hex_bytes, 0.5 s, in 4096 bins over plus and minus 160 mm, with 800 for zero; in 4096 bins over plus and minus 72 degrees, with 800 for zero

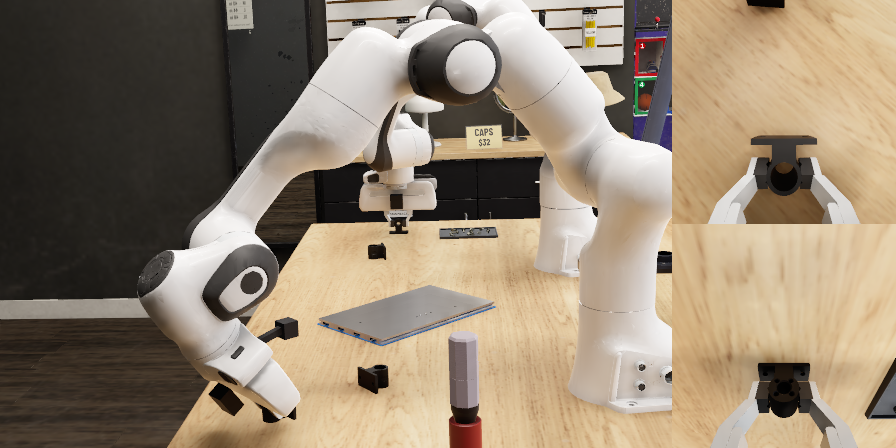R 136 570 2550, 0 100 -1, 99 0 -12, 23. L -125 560 1340, 45 82 34, 60 0 -80, 25. Camera 600, -1 22 98, 100 5 0

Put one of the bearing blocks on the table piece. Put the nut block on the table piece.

800800800800800800FFFC5161C7CD8C663C65DFFF
